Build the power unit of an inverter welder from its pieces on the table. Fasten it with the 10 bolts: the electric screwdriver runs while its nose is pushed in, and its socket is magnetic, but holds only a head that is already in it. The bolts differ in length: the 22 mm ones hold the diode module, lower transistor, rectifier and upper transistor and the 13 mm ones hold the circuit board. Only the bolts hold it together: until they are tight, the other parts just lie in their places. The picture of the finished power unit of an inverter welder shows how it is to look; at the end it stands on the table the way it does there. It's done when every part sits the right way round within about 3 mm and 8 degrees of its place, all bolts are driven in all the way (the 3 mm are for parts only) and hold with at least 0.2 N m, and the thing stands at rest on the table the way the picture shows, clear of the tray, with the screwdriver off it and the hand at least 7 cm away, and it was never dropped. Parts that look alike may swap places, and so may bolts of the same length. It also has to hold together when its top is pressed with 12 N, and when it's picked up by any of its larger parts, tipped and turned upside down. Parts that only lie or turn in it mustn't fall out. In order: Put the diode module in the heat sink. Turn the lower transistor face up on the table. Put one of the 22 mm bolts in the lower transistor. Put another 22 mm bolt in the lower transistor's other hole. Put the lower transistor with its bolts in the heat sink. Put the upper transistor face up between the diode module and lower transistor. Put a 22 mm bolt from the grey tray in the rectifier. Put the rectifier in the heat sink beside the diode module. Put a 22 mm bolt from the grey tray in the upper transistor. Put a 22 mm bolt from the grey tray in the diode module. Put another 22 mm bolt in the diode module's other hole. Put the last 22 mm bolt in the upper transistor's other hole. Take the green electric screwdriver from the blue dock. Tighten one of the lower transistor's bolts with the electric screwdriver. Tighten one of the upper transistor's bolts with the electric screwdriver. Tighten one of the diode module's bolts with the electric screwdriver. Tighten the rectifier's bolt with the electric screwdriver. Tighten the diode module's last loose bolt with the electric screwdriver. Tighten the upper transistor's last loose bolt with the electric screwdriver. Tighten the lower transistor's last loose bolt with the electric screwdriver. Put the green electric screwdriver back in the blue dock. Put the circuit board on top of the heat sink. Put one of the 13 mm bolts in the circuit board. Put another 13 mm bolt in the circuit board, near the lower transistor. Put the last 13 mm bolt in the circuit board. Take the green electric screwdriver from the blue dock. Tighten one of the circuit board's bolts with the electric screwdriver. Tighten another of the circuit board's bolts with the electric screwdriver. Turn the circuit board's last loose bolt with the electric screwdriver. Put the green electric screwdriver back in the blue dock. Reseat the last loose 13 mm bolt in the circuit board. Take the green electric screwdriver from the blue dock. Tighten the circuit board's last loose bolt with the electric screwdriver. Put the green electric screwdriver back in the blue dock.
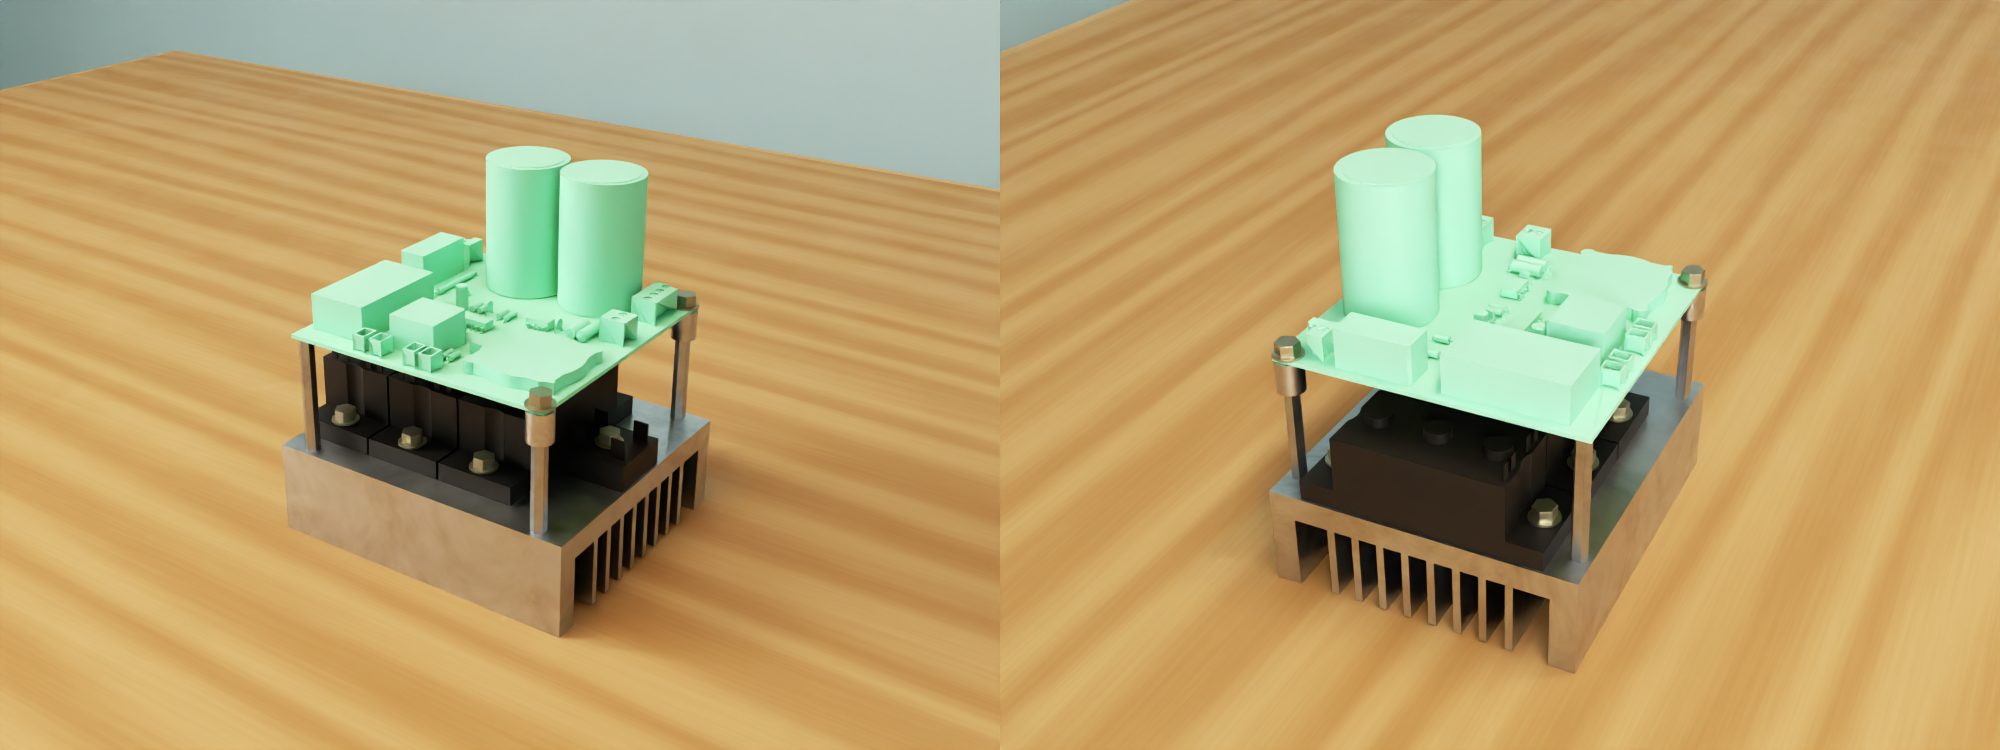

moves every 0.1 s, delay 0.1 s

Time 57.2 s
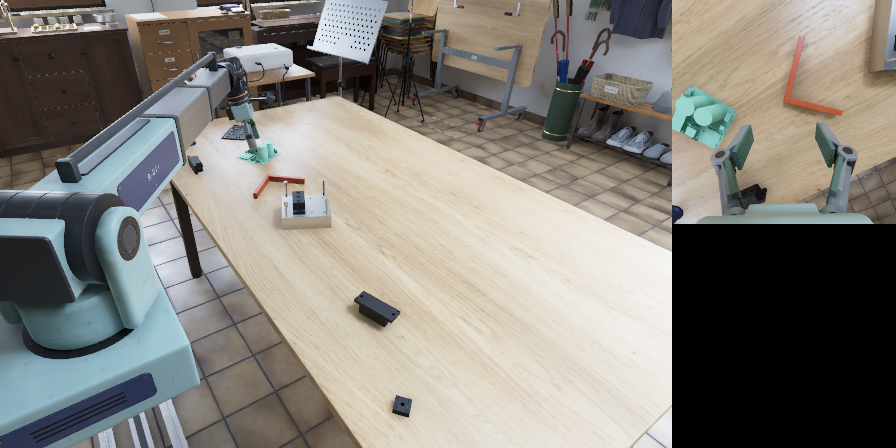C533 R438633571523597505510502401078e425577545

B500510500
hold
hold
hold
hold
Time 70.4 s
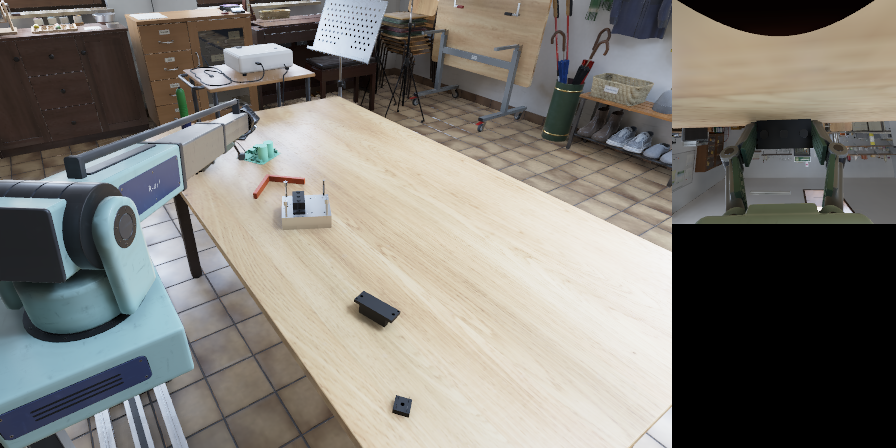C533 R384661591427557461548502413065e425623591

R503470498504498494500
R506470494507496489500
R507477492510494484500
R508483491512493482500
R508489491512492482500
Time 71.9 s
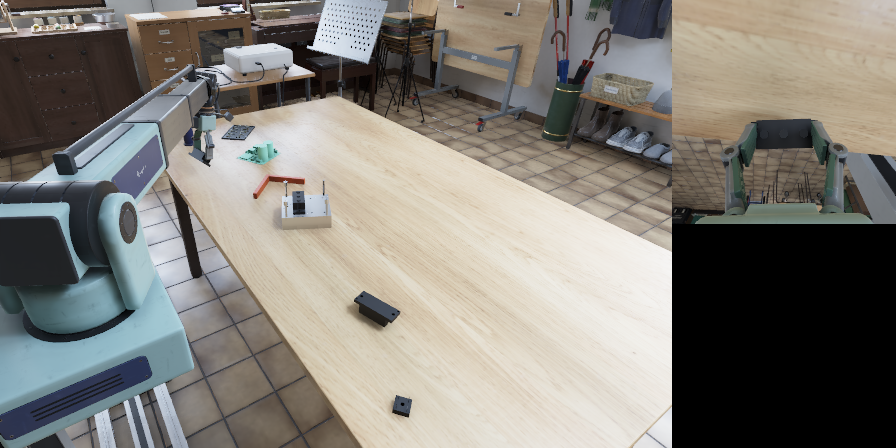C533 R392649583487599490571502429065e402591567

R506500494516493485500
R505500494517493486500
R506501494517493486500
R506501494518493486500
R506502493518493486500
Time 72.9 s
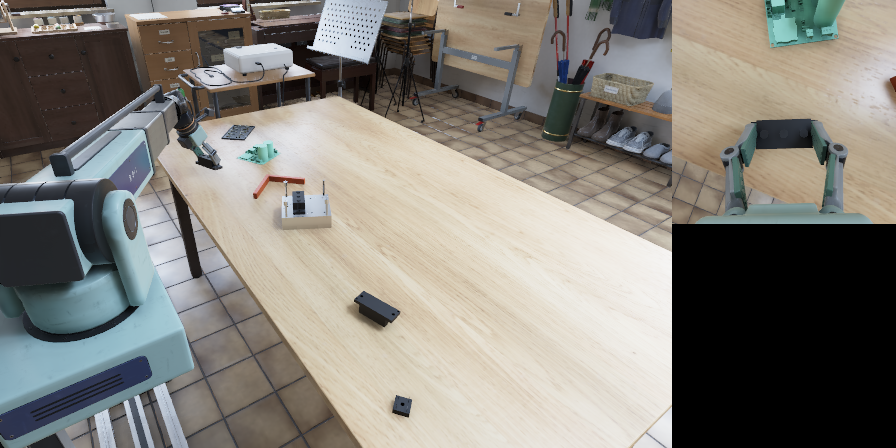C533 R398652578523589539585502447065e389596534

R504514495510496494500
R502511497
hold
hold
hold
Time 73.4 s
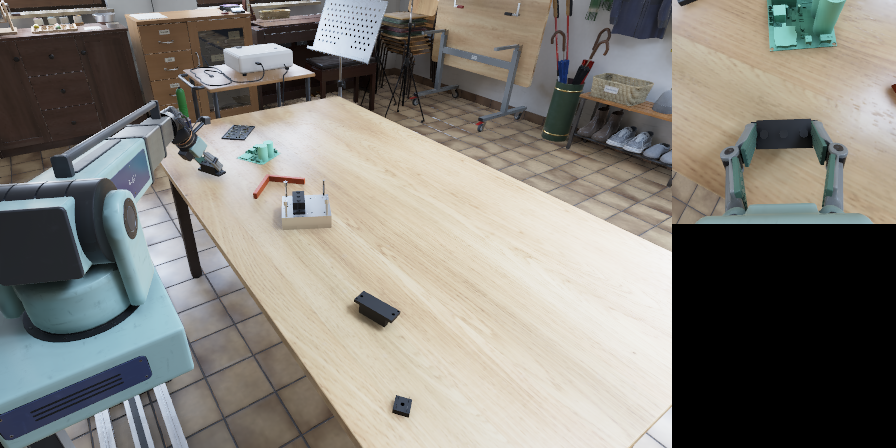C533 R400657577527582550587502451065e388604525

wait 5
R500502500
R500504500
R500506500
R500507500
R500506500
R499505500
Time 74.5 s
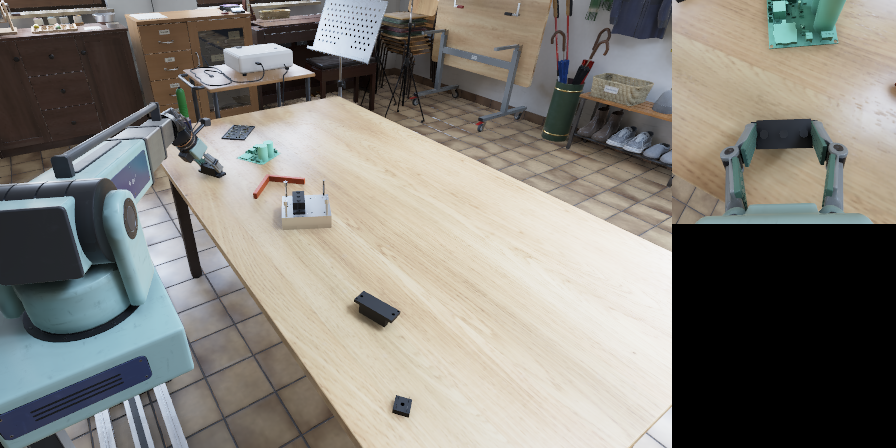C533 R400658577527582550587502451065e388605525

R499504499
R500504499
R500504500
R500504500
hold
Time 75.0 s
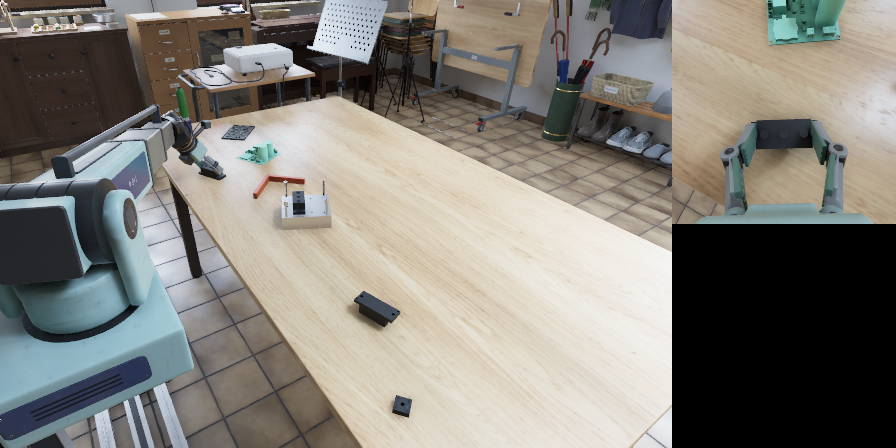C533 R400660577527582550587502451065e388607525

R500500500
hold
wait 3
R500500500500500500514
R500500500500500500510
hold
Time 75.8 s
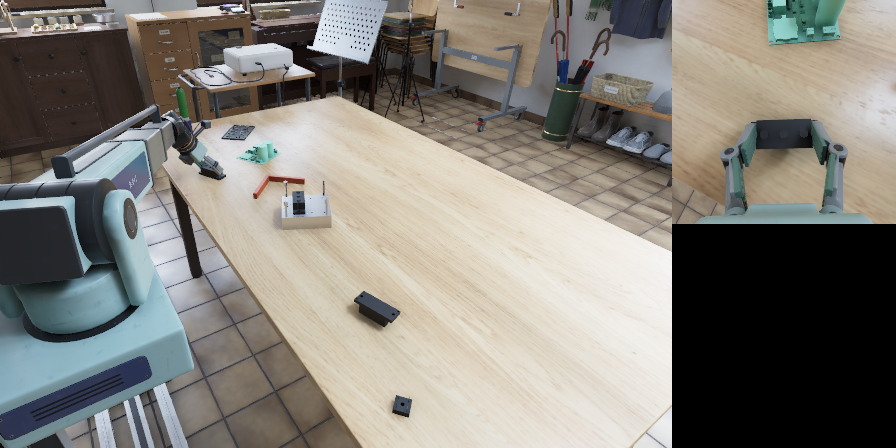C533 R399660577527582550587502451066e387607525

hold
hold
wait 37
R500499500
R498490498
R499481498500501500500
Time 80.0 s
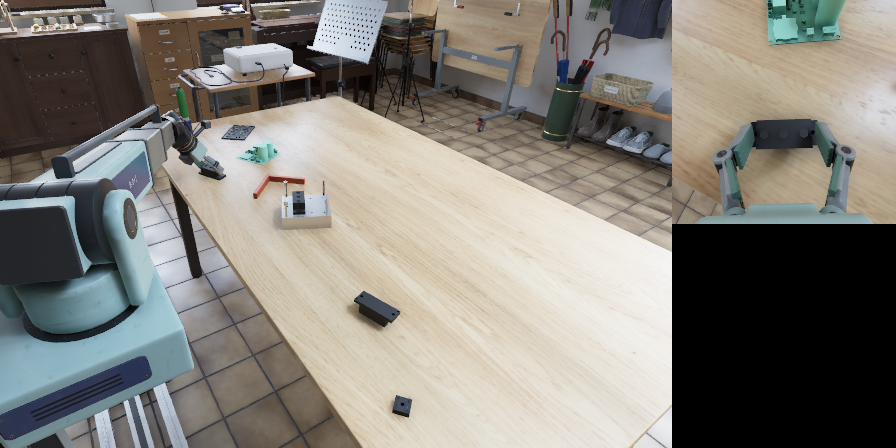C533 R400660577527582550587502451076e387607525

R508476503498505502500
R521477511495511503500
R532483520493515505500
R537488525493518505520
R539490527493518506500
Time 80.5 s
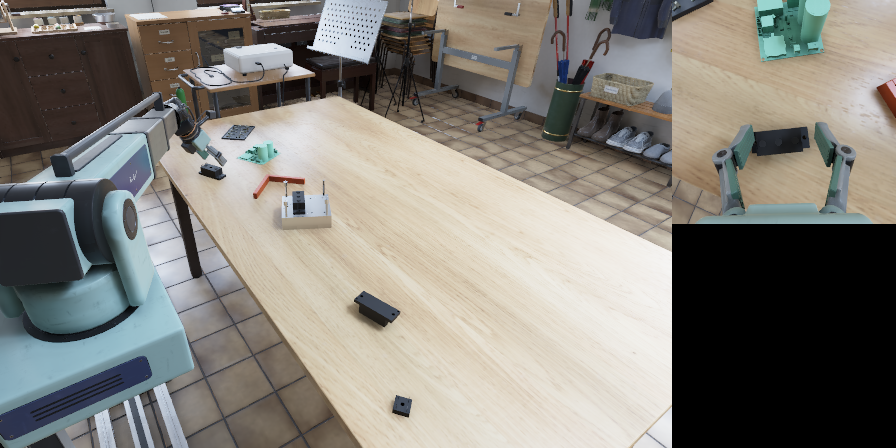C533 R404652579529585544582502442076e391599531

R540492528493519506500
R540492529493519507500
R539492529493519507500
R538493529494519508500
R538494528494519508500
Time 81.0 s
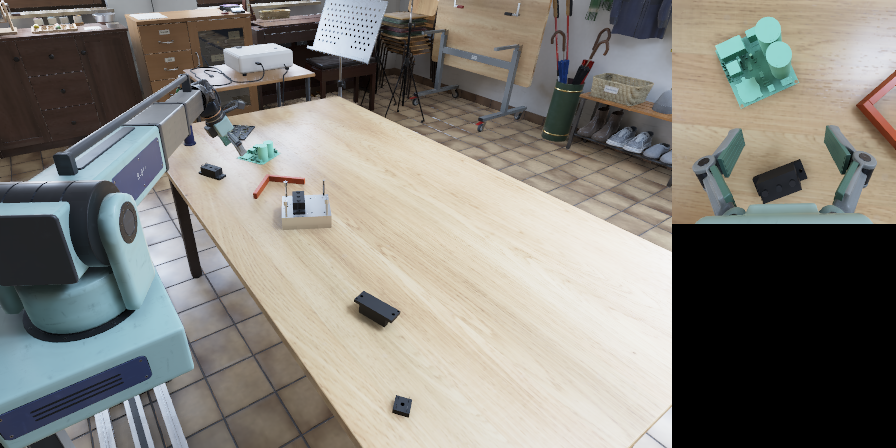C533 R421648591530592527563503422096e405592552

R538494529495519508500
R539493529495519508500
R539493528496519508500
R538494527496518509500
R536495526497517509500
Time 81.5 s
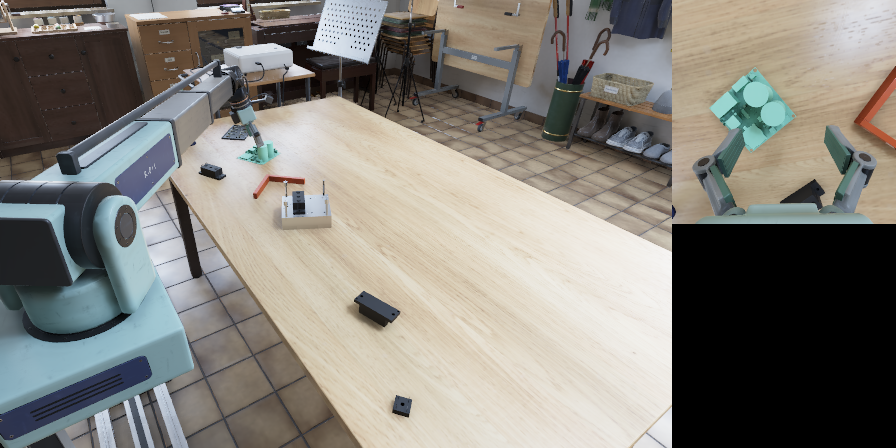C533 R436645603524596512539502408096e422588572

R533495526498516508500
R527496522499513506500
R520496517499510505500
R512498509
hold
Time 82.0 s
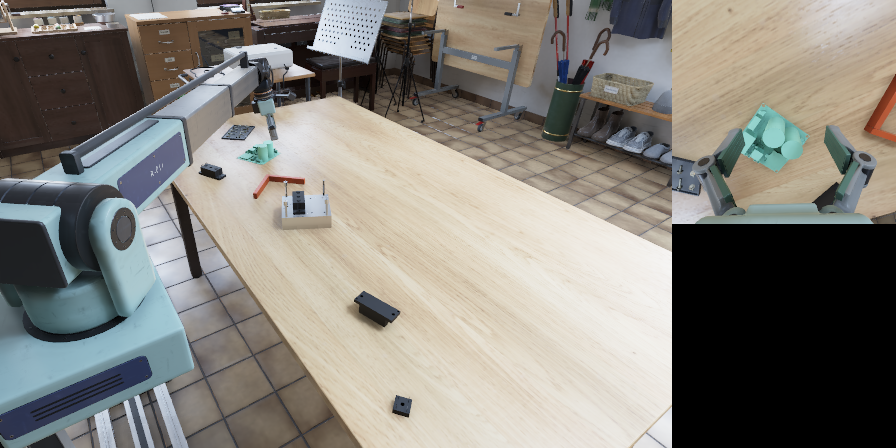C533 R449643612515599505518502402096e439585586

R501500501500501500500
hold
hold
hold
B500501500
B500508500
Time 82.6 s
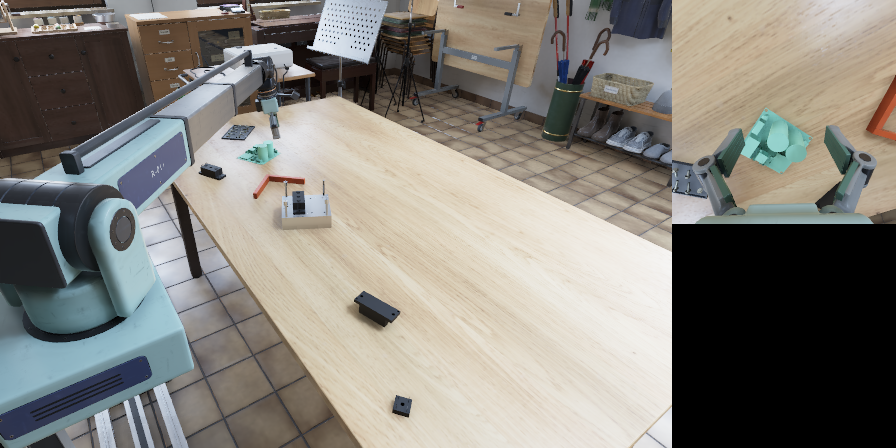C533 R451643614514599505515502401096e441584588

B500520500
B500534500
B500545500
B500554500
B501560500
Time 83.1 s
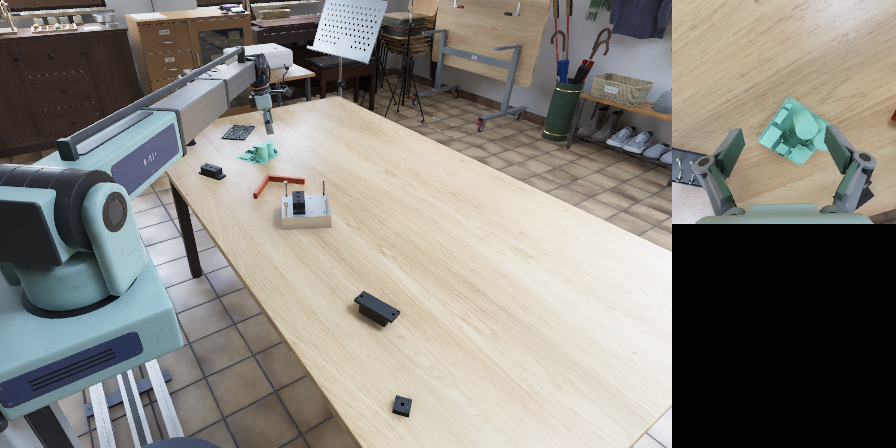C533 R442643626514599505515503401096e433584598

B501564500
B500565500
B500563500
B501558499
B501551499
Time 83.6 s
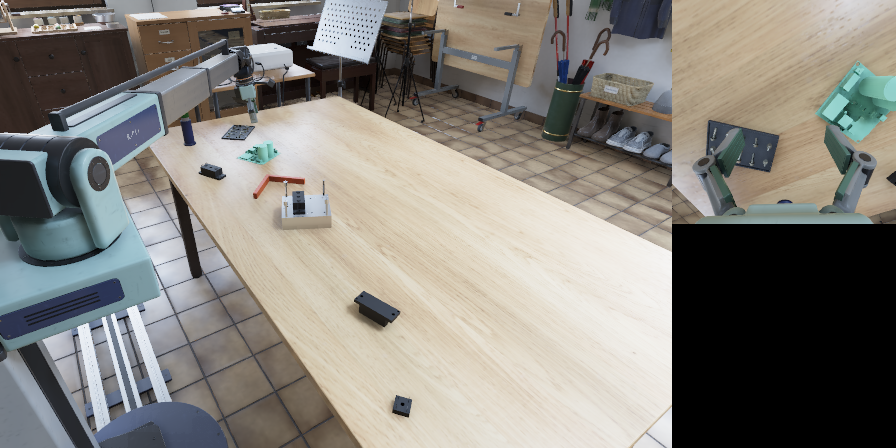C533 R424643655514599504515502401096e415584626

B500542500
B500531500
B500519500
hold
hold
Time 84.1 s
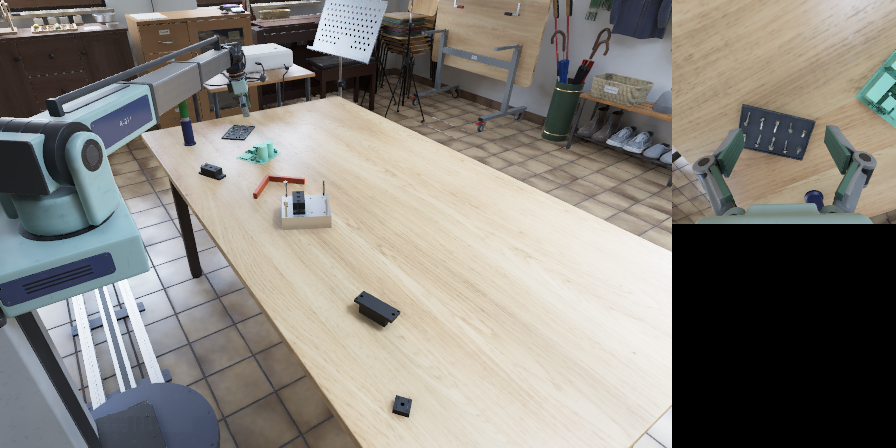C533 R414643670514599504515502401096e405584643

hold
hold
hold
hold
hold
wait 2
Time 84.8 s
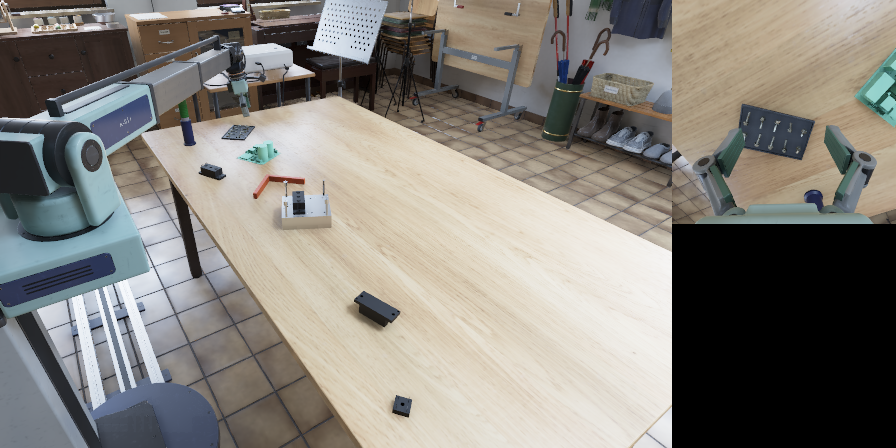C533 R415643669514599505515502401096e405584643

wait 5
R498501501500504502500
R497503502499508504500
R495505504499513507500
R494507505499516509500
R493508505500518509500
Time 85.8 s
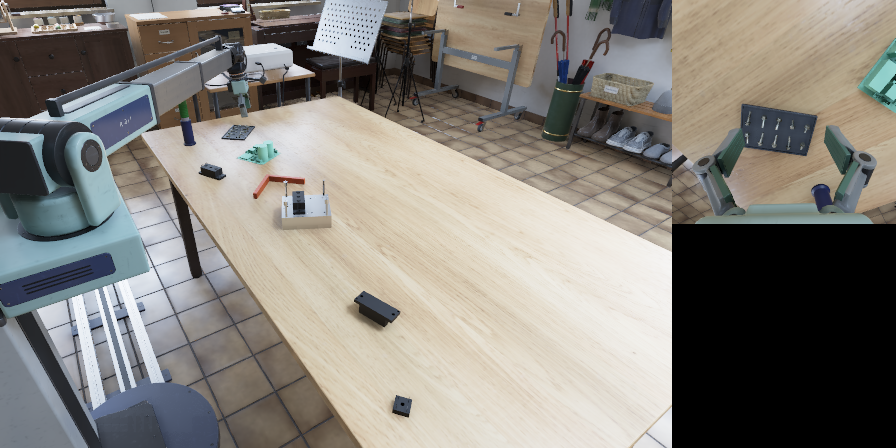C533 R413644670510600503505502400096e406585645

R494509504500517509500
R496513503500512506500
R498515501500507504500
R499513501
hold
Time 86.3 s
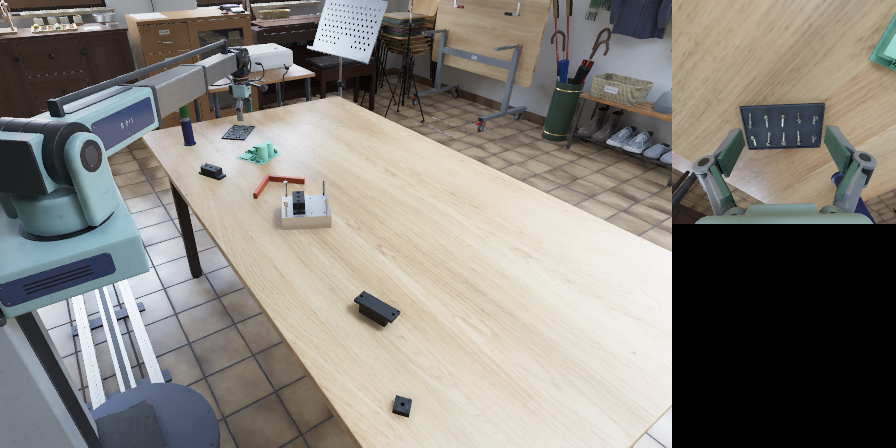C533 R411649672500600502486502401096e409589647

hold
hold
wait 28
R500500500500499500460
R500500500500495499460
R500501499500490497460
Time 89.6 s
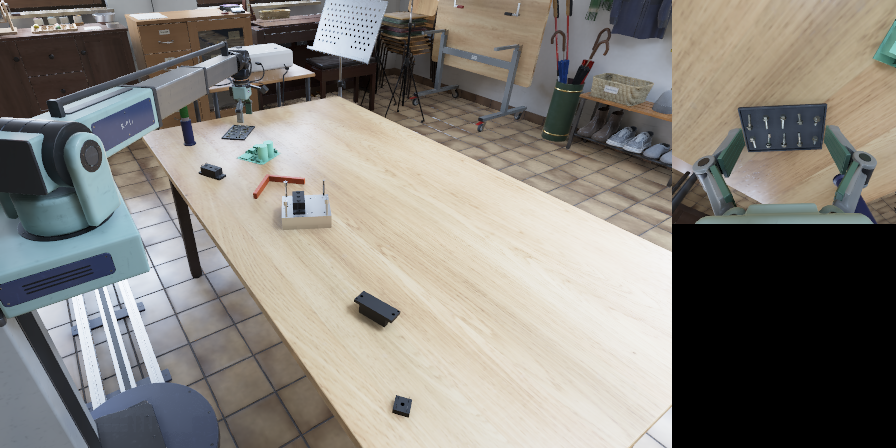C533 R411650672500600502486502401096e409590647

R500501499500485496460
R500502500500481495460
R501502500501479495463
R500502501501478495500
R501501500501478495500
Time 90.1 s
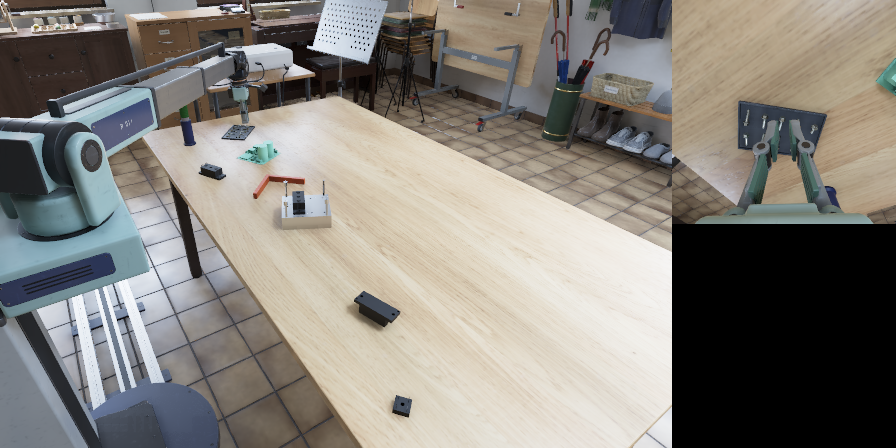C533 R411651672505600503510502401015e407591647

R500500501501478494500
R501501500502478494500
R500501500502478495500
R500502500502478495500
R500501501502478495500
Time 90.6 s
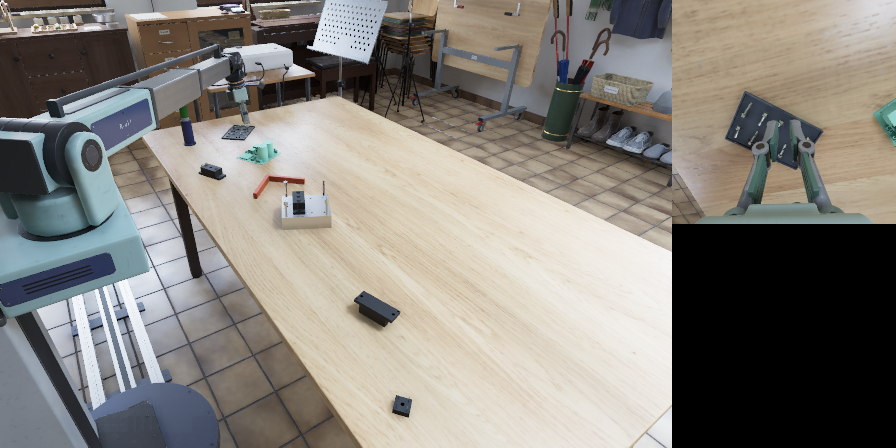C533 R412651671511599508542502409015e403592644

R500501501503478495500
R500501501503478496500
R500501501504478496500
R500502501504478496500
R500501500504478496500
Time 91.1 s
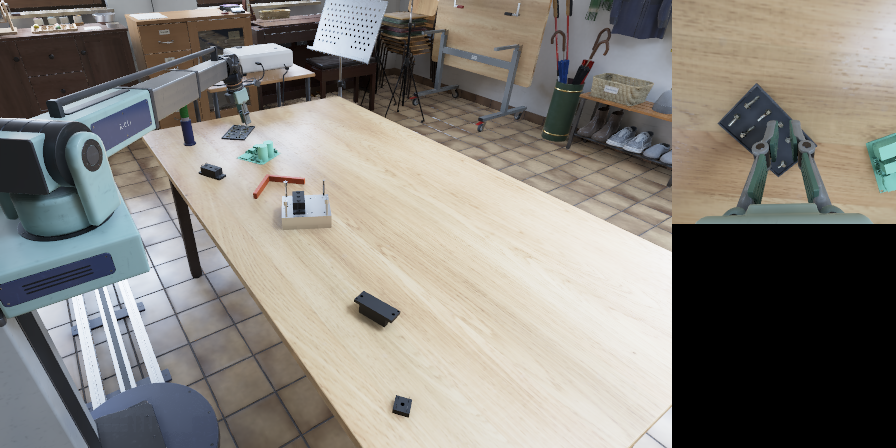C533 R412652672514598516569502427015e402593640

R501501500504478497500
R500501500505478497500
R500502500505479497500
R499502500505479497500
R499502500505478498500
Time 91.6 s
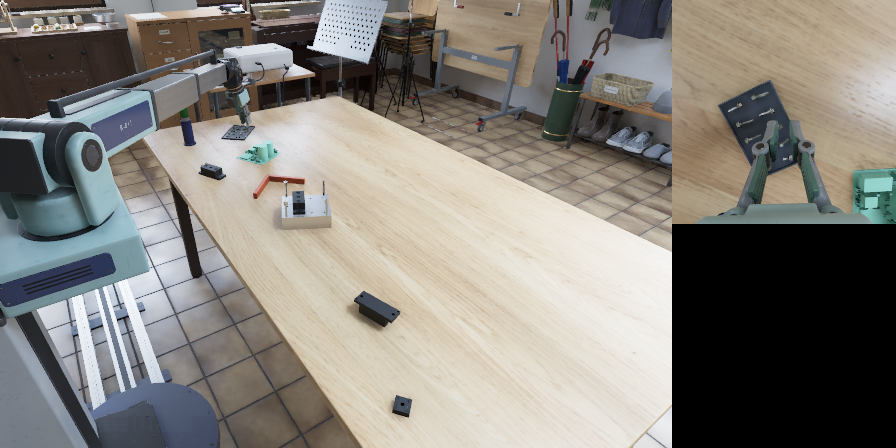C533 R413652672512596527588502453015e402594634

R500501501505478498500
R500501501505478499500
R500501501505478499500
R500502501506478499500
R500502501506478500500
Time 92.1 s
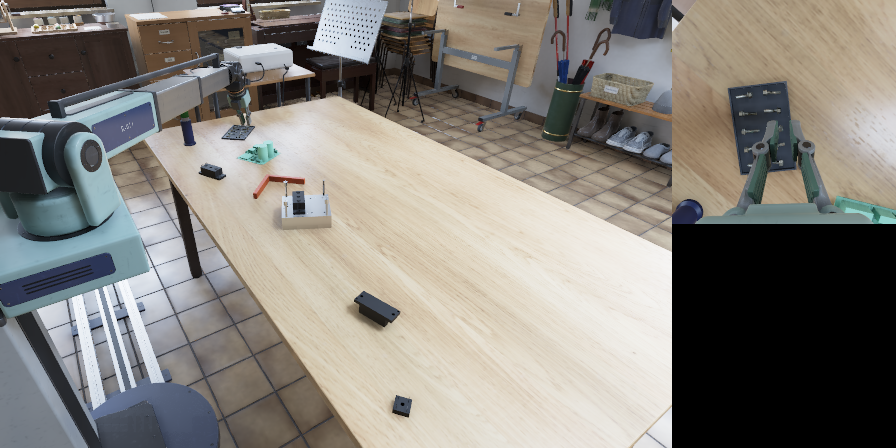C533 R413653672504593536599502483015e405596628

R499501501506478500500
R499501501505478500500
R499500501505478501500
R499500501505478501500
R499500501506478502500
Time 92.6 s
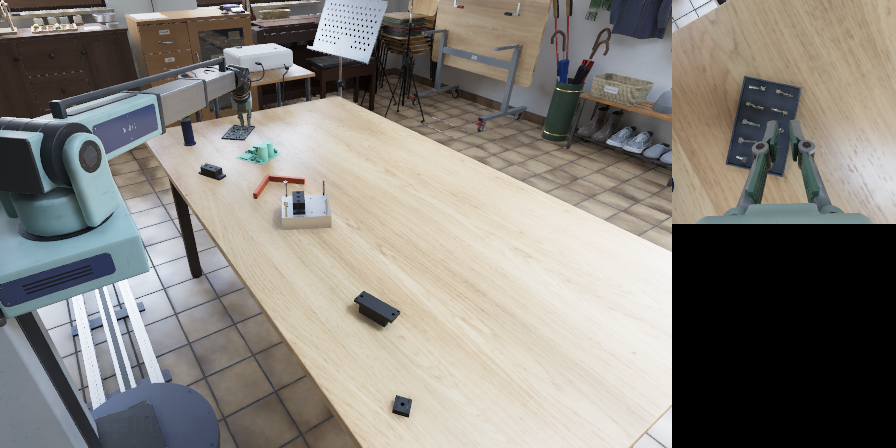C533 R413654673491590542599502515015e411598624

R499500500506478502500
R499501500505478502500
R499501500505478502500
R499501500505478502500
R499501500505478503500
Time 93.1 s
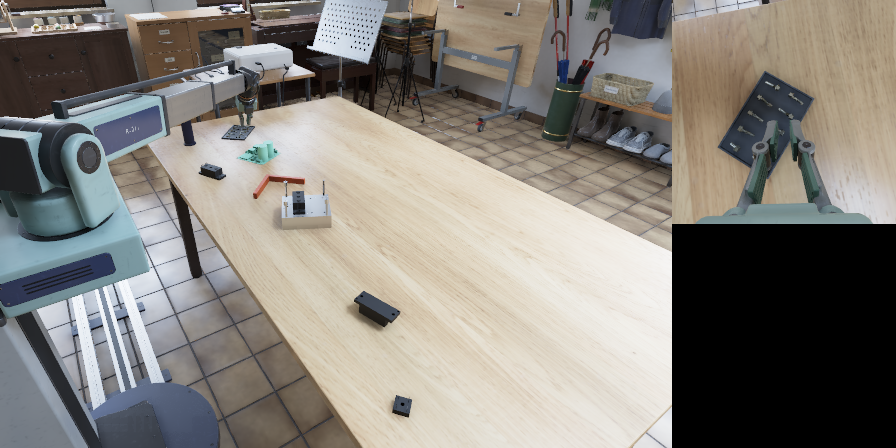C533 R413654673475586544589502546015e419600623

R499501500504478503500
R500502500504478504500
R500502499504478504500
R500502499504478504500
R499501499504478504500
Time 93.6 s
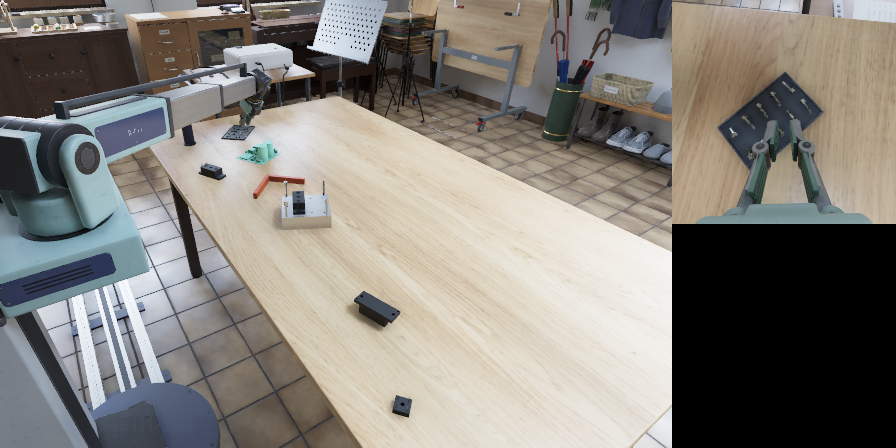C533 R412655673458582539570502572015e428603626

R499501499503478505500
R500501499503478505500
R500501499502478505500
R499500499502478505500
R499500499502479505500
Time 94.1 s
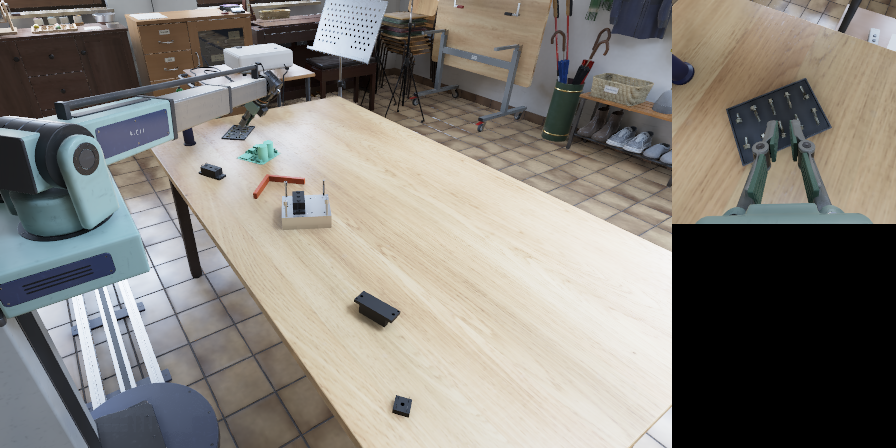C533 R412655673442577526543502590015e437606632

R499502499502481504500
R499506499501486504500
R499509499500491502500
hold
R500504500
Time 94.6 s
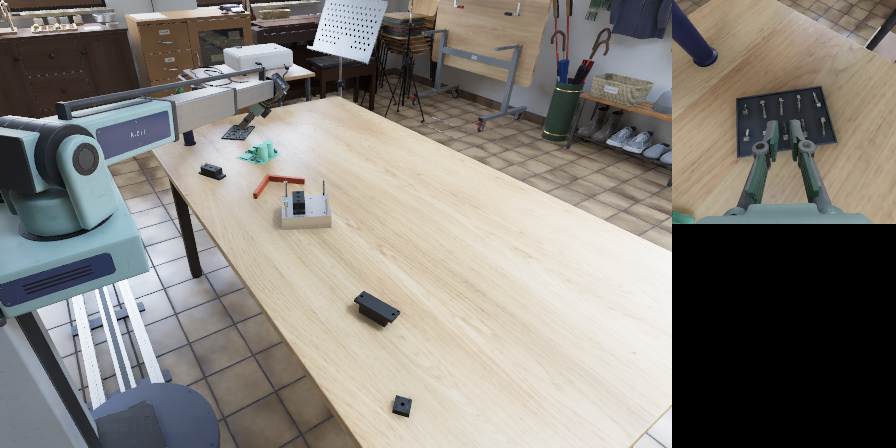C533 R411657673434574514522502597015e442609639

hold
hold
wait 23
R500502500501500500500
R499503500
R499505500
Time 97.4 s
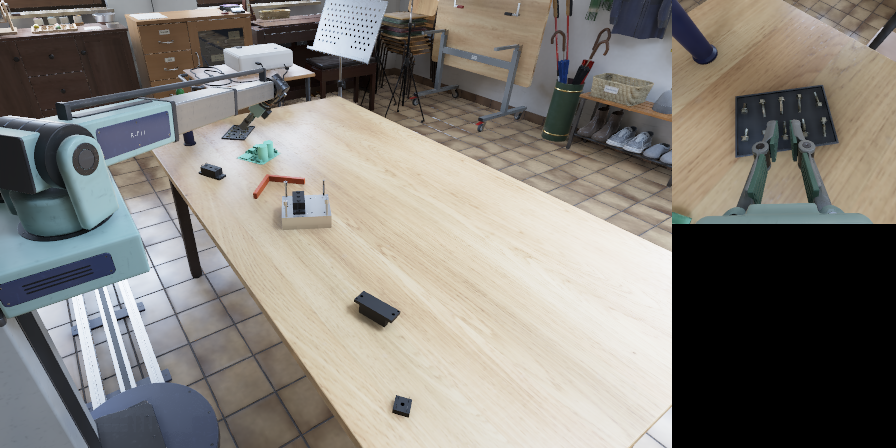C533 R411658673434574514522502598015e442610640

R499505501
R500506501
R500506501
R500506500
R500505500
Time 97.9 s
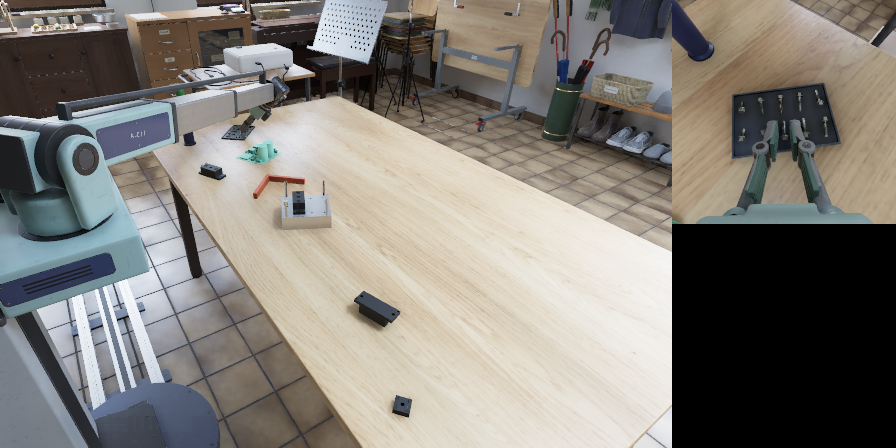C533 R411660673434574514522501598015e442612640

R500504500
hold
hold
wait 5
R500500500500500500493
hold
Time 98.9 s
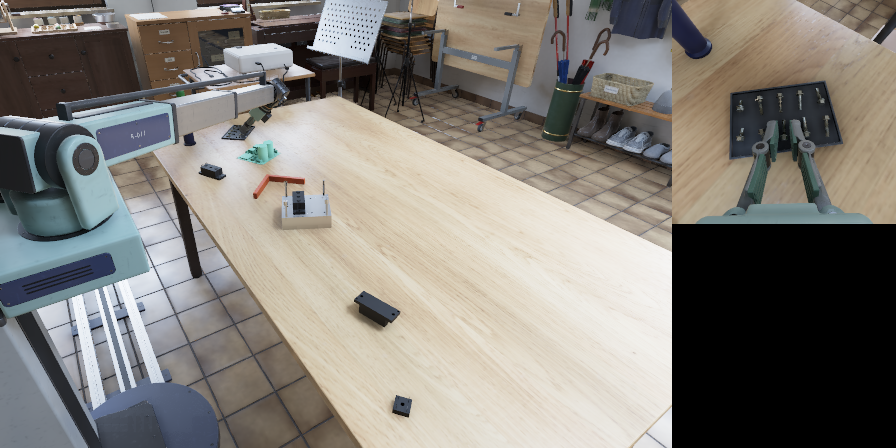C533 R411662673434574514522501598015e442614640

hold
hold
hold
R500500500500500500496
R500500500500500500504
hold
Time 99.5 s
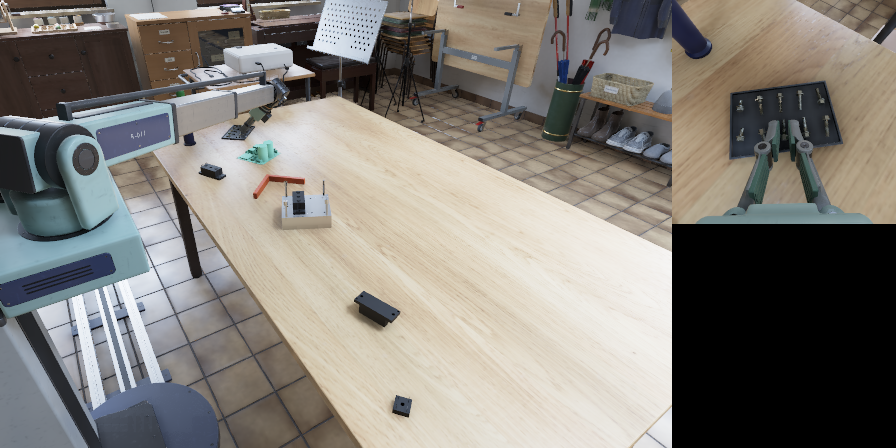C533 R411662673434574514522501598011e442614640

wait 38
R500499500
R500493500
R500485500
R500475500
R500469499
R500464500e501463500
R500462500e501460500
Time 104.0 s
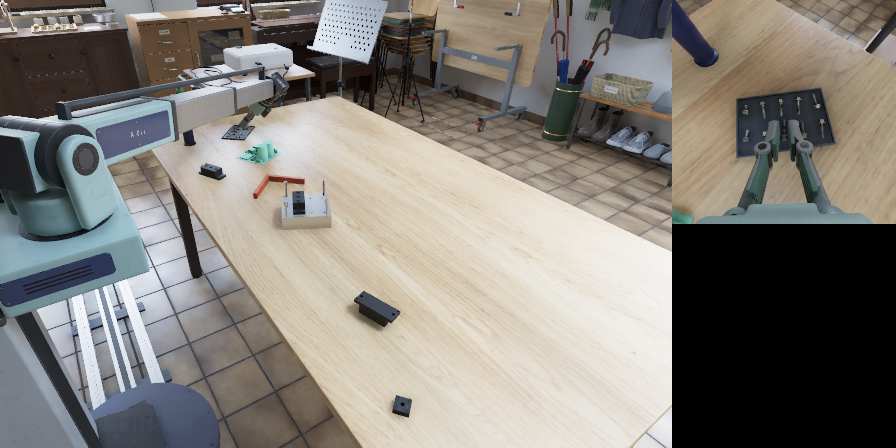C533 R411655673434574514522501598011e442608640

R500465500e501462501
R500472500e501469500
R500481500e501478500
hold
hold
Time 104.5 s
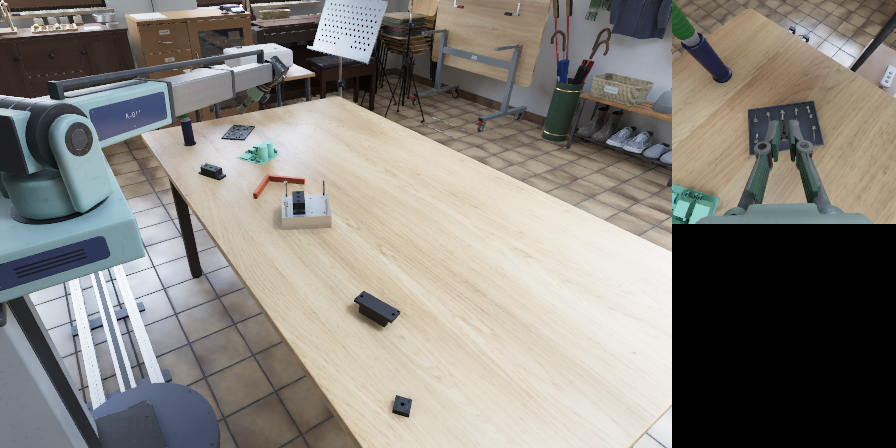C533 R411641673434574514522501598011e442594640

hold
hold
hold
hold
hold
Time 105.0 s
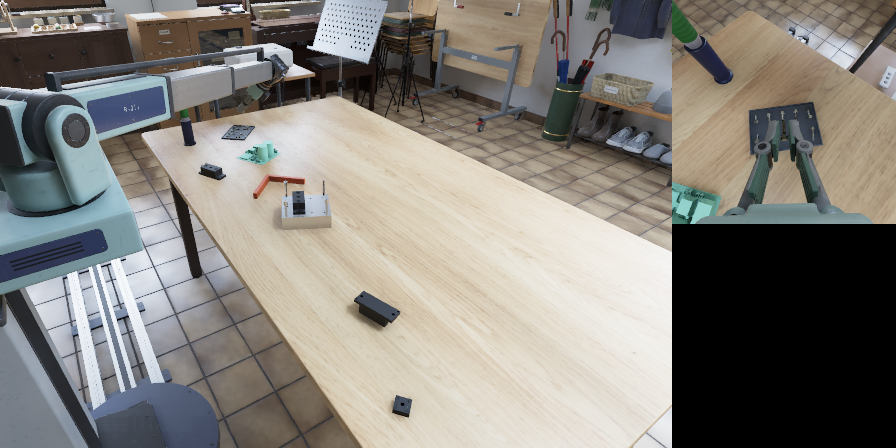C533 R411640673434574514522501598011e442593640

hold
R498497491500500497500
R495493479499501493500
R492491464497503488500
R489491452496504483500
R488493447494504480500
R488493447494504478500
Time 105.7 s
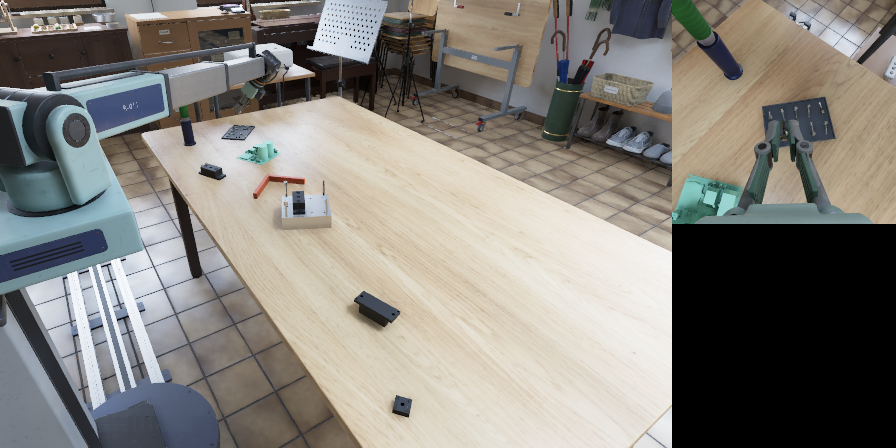C533 R409638663443581513524501597011e435587630

R489494451493505478500
R489495455493505478500
R489497458493505478500
R488498458493504478500
R488500457492504478500
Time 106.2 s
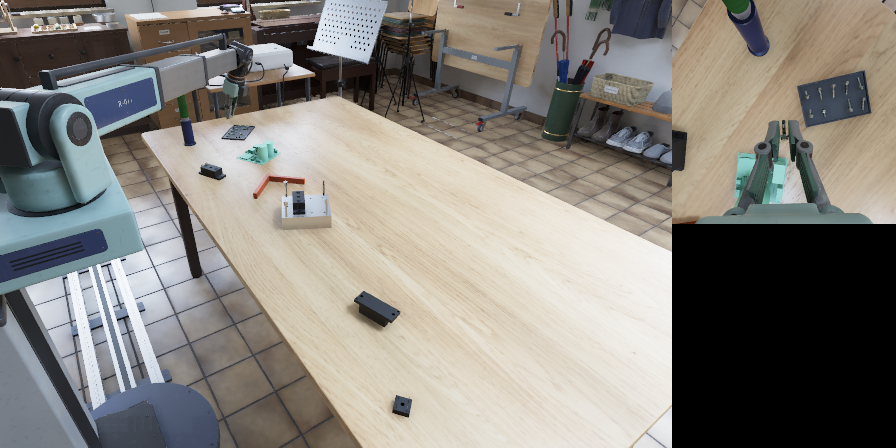C533 R405635643471596508532502595011e415578612

R487500456492505479500
R488500456492505479500
R489499457491505479500
R490501457491504479500
R491503456490505479500
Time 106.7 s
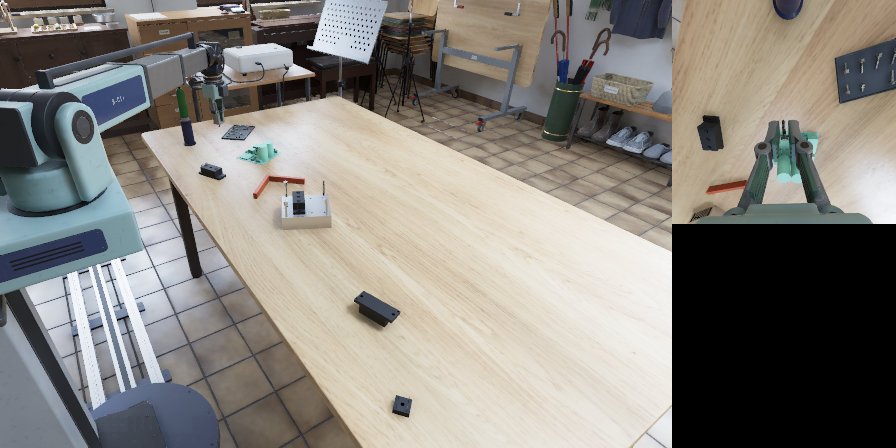C533 R400635624502600497538502592011e395575600

R489504455490505479500
R488504454490505479500
R487506454490504479500
R486511453490504480500
R487519452490504481500
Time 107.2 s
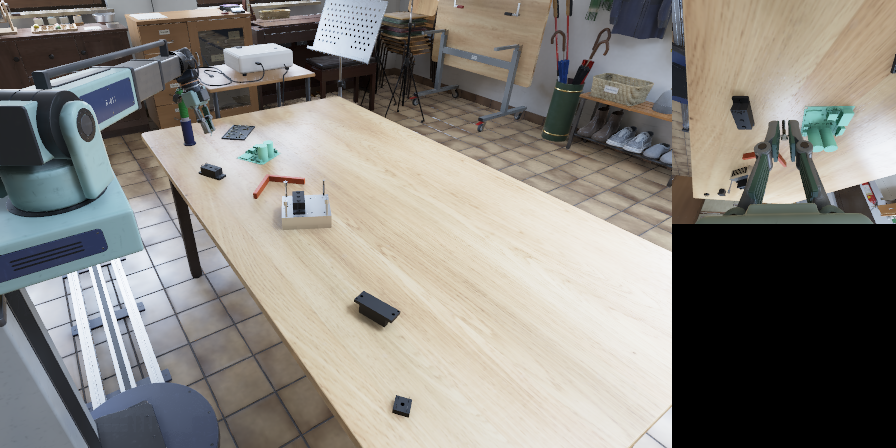C533 R395636605531593482545502589011e376580589

R488527452490505482500
R490533459492504485500
R493536469494503489500
R496534482
R497530491
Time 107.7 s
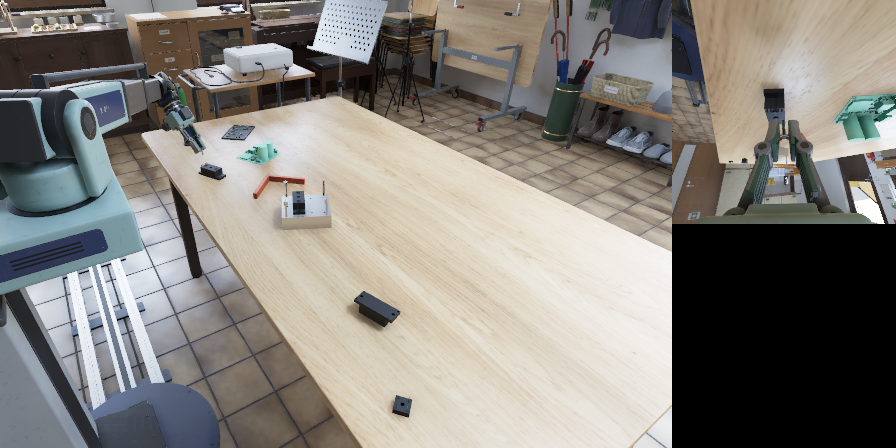C533 R390646587551580469551501586011e362595579

R498520497
R499511500500500500500
hold
R500501500
hold
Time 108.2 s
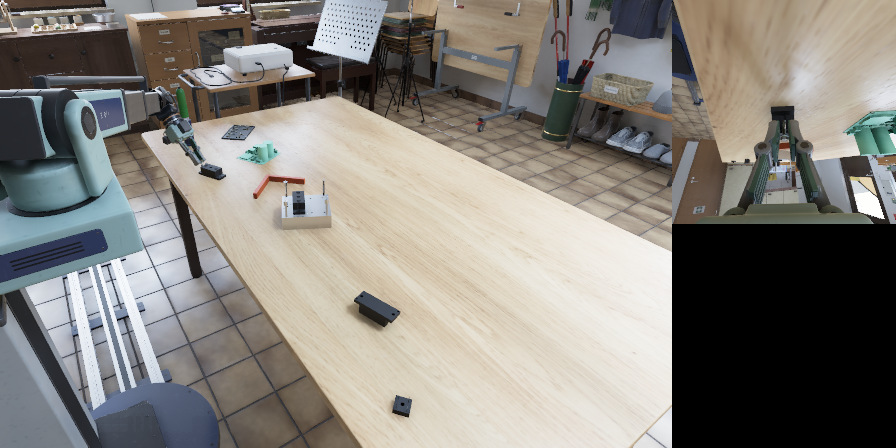C533 R389654585552579467551502586011e360603578

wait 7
R500502500
R500504499
R501506498500501500500
R501507498
R501507499
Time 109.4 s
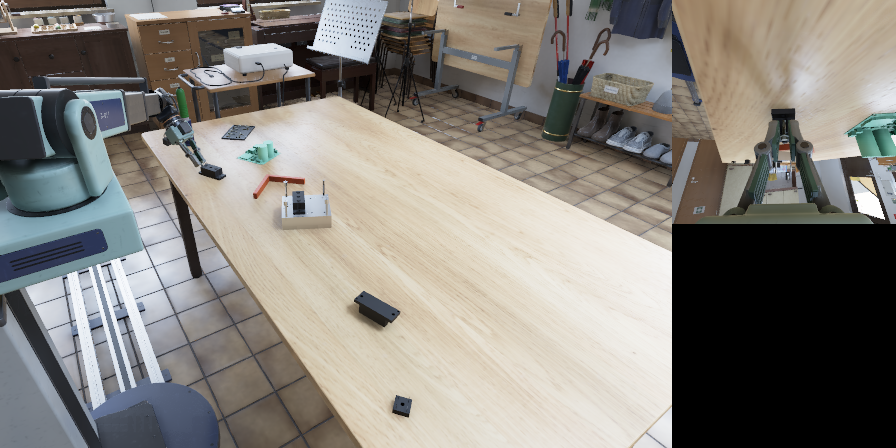C533 R390656584552579467552502586011e360604578

R500507500
R500507500
R500507500
R500506500
R500504500
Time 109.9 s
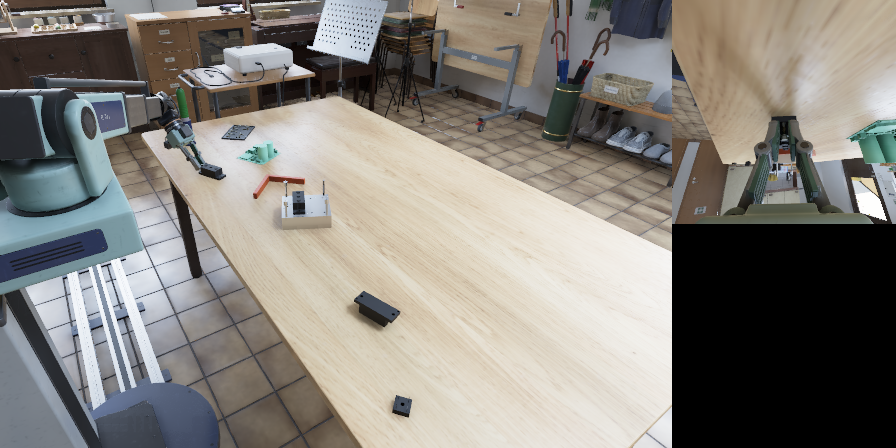C533 R390659584552579467552502585011e361607578

hold
hold
hold
hold
R500500500
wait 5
R500500500500500500514
R500500500500500500504
hold
hold
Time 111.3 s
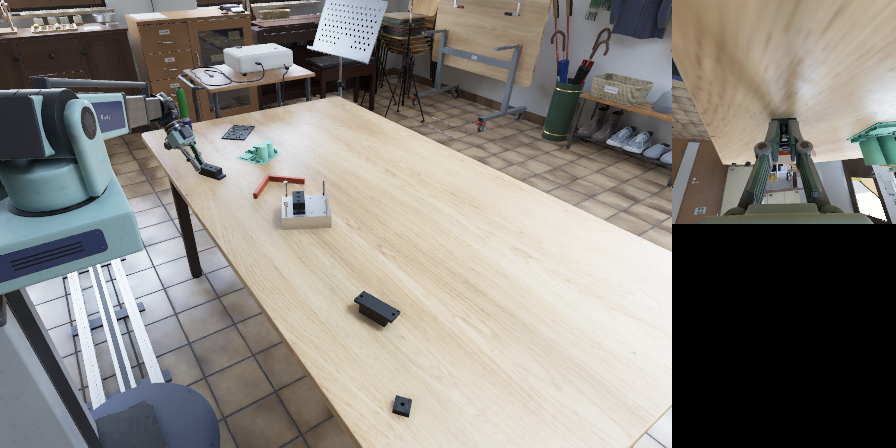C533 R390659584552579467552502585015e361608578

hold
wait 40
R498495501
R494486503
R495475507501500502500
R501467512503500505500
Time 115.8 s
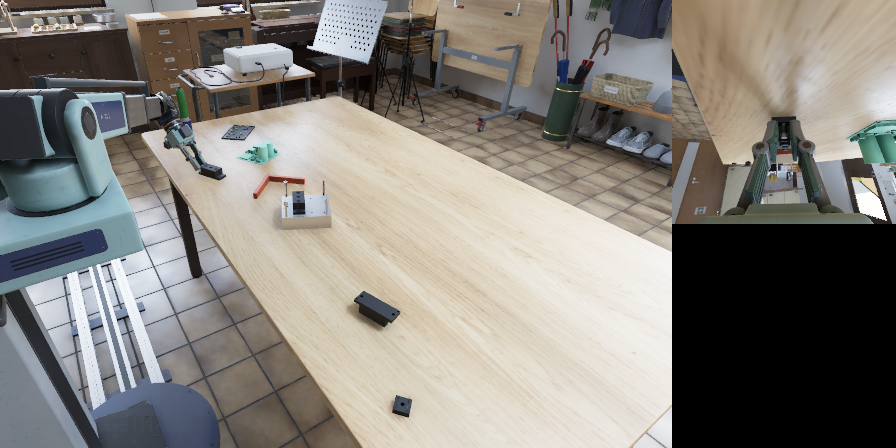C533 R389658584552579467552502585015e360606578

R512469515505500509500
R520478518507500513500
R525489518509500515500
R526497519509500516500
R523500516508500514500
